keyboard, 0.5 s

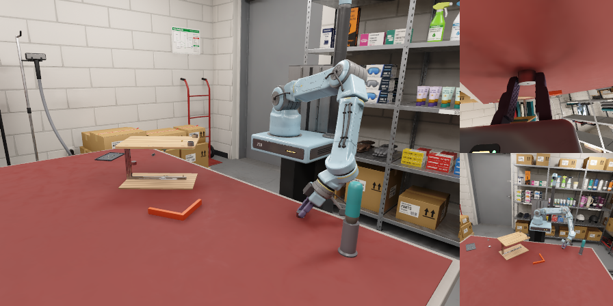R 237 432 876, -54 84 7, -13 0 -99, 25. Base. Camera 450, 0 26 97, 100 -1 0

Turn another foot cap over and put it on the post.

> r7 w1 k1 l1 x4
